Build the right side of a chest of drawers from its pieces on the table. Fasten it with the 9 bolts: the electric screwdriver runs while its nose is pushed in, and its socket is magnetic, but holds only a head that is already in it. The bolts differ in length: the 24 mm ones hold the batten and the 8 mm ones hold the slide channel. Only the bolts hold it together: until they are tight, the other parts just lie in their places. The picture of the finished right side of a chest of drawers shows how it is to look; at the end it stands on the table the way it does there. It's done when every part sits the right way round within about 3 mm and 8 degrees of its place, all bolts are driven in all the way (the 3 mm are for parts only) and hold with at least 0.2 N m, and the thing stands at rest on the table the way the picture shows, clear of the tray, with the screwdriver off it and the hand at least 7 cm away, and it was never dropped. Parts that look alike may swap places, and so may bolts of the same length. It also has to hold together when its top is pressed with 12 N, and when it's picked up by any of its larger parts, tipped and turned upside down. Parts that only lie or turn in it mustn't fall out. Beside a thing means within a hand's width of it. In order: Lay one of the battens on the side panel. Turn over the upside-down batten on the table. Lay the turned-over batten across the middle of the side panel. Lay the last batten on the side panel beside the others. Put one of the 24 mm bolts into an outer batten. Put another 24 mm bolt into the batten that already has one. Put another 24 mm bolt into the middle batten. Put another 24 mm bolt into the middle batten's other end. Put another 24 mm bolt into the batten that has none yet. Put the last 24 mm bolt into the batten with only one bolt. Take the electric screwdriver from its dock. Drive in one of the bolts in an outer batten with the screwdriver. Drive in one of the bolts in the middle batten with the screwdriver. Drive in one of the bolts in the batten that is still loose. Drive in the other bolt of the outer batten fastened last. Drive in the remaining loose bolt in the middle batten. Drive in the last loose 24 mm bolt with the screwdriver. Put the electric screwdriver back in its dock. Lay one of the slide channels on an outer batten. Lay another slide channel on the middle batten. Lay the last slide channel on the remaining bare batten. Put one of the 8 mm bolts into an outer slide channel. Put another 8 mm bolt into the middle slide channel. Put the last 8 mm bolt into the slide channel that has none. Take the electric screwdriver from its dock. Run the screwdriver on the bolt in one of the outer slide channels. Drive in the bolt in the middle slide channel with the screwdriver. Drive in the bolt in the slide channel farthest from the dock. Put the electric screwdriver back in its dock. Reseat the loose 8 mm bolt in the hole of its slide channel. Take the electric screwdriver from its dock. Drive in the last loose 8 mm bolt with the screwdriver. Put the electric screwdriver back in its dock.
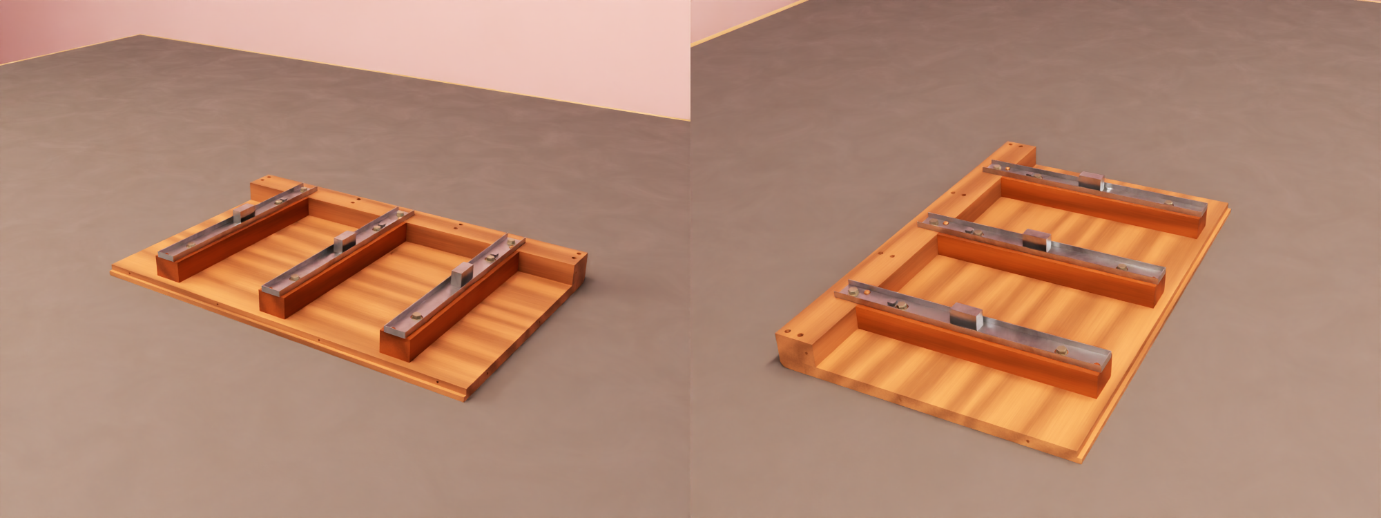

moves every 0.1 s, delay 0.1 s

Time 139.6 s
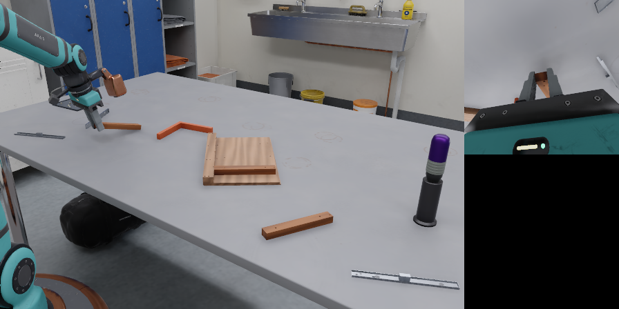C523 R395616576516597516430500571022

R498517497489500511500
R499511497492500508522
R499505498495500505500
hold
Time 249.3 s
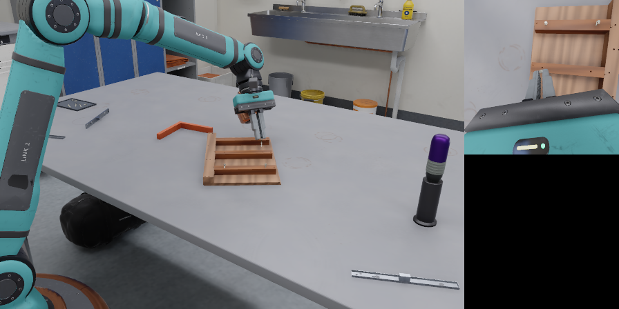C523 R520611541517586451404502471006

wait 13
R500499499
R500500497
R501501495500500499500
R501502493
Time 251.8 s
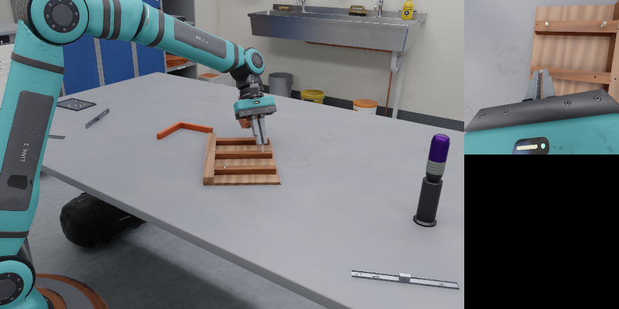C523 R521614538518586452405503470006

R500500500
R500501500
hold
R499501499
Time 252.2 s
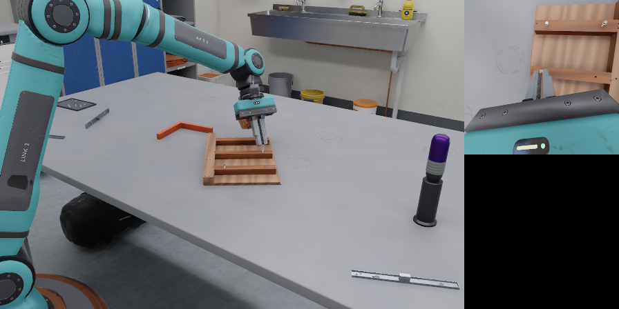C523 R521614538518586452405503470006

R499502499
R499503499
hold
R500501499
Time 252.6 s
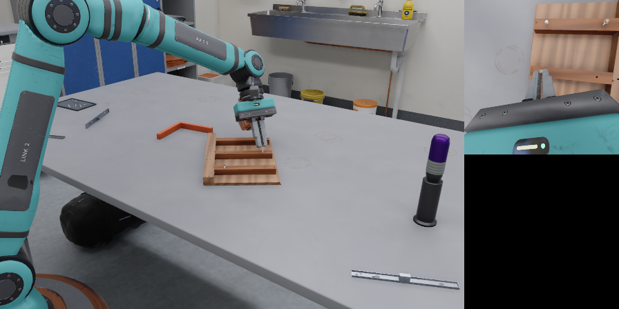C523 R521615538518586452405503470006

hold
hold
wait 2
R499498499500500500515
R499498499500500500507
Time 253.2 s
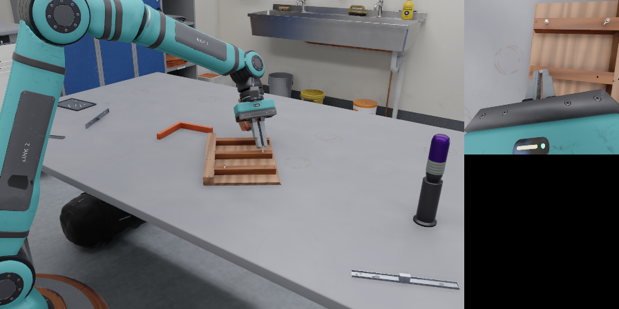C523 R521616538518586452405503470006

hold
hold
hold
hold
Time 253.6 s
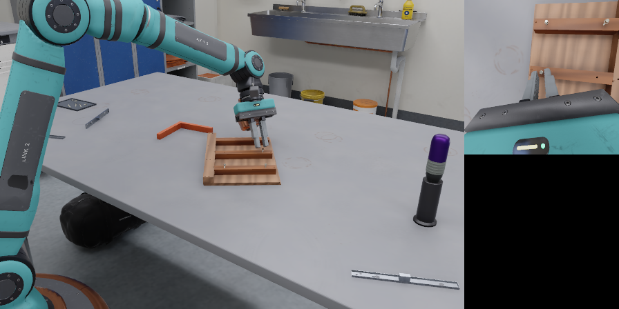C523 R521616538518586452405503470013

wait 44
R500495500
R500489500
R500481500
R500475500
R500475500
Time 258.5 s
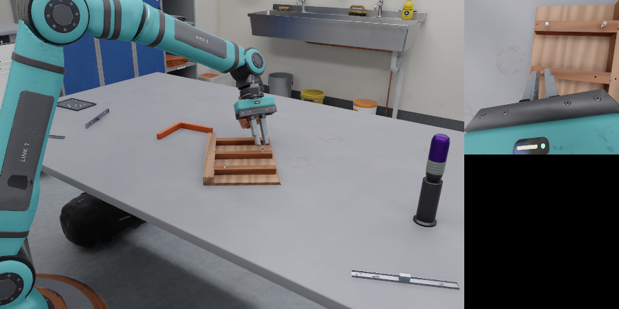C523 R521613538518586452405503470013

R499481500
R499489499
R499494499
hold
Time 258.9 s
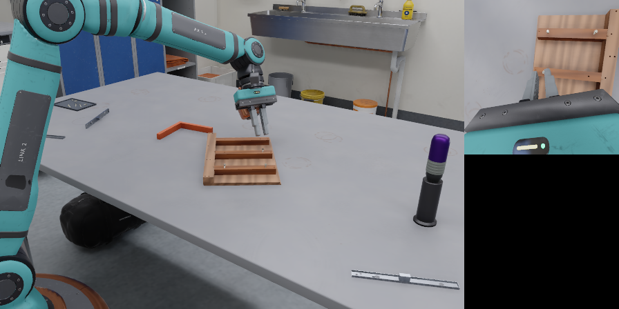C523 R521607539518586452405503470013

hold
hold
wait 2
B499503500
B496511500
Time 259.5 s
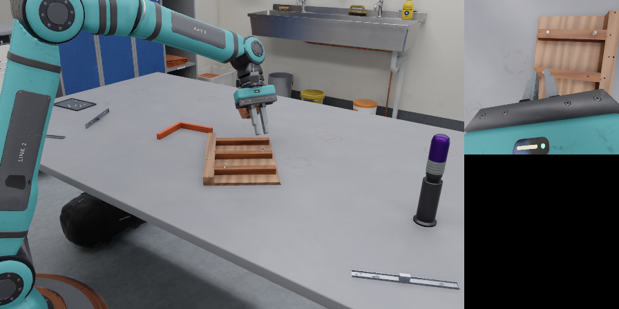C523 R521606538518586452405503470013

B492522500
R498498501 B487533500
B484543499
B481551499
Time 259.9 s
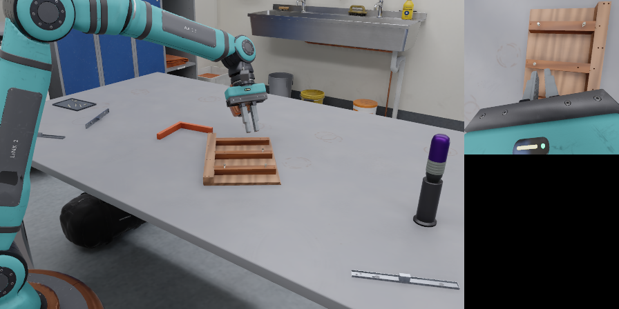C523 R513606545518586452405503470013

B478558500
B476563500
B475565499
B476566499
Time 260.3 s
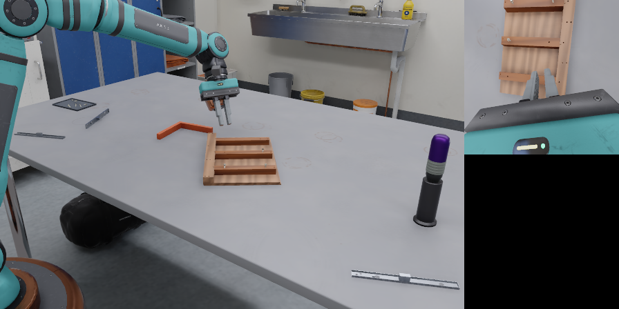C523 R492606560518586452405503470013

B476564500
B477561500
B479555500
B482548500
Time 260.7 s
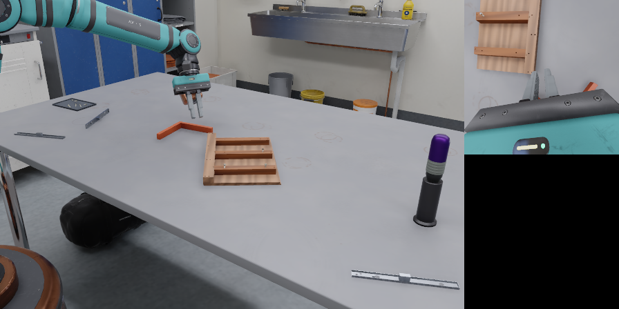C523 R471606577518586452405503470013

B486539500
B489529500
B493518500
hold
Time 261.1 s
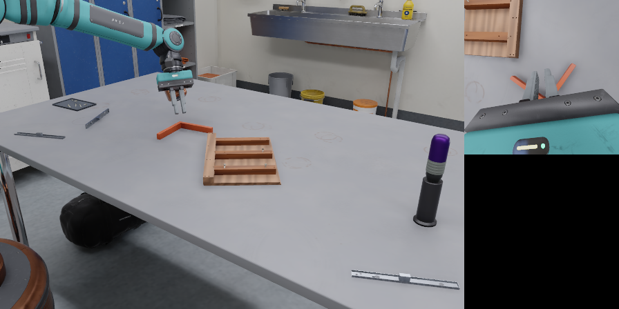C523 R458606586518586452405503470013

hold
hold
hold
hold
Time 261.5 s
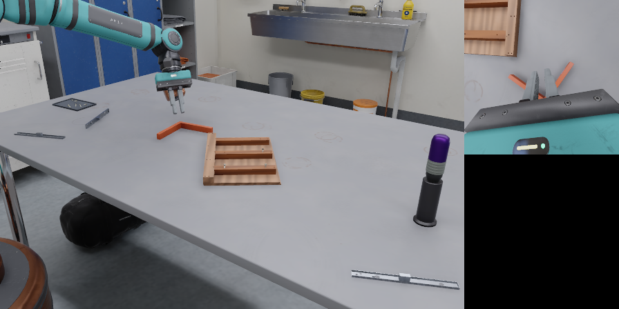C523 R458606587518586452405503470013

hold
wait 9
R499497499
R499492499
R498484500
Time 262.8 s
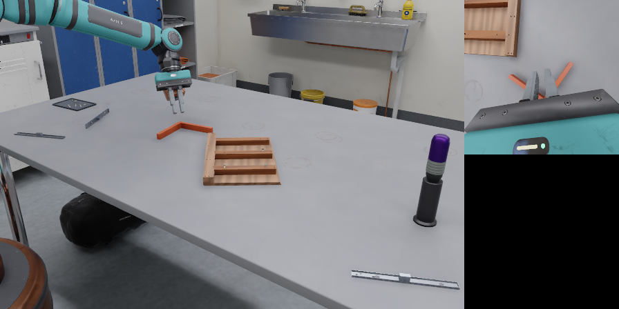C523 R457606587518586452405503470013

R497474501500501499500
R491471505501504497500
R481477512501510492500
R470488520502517488500
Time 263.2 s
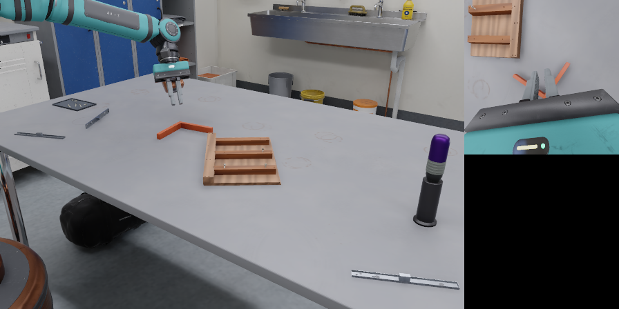C523 R456598588518586452404505473013

R460499528503522483500
R455504532504526480500
R452506534505527479500
R452507535505527478503
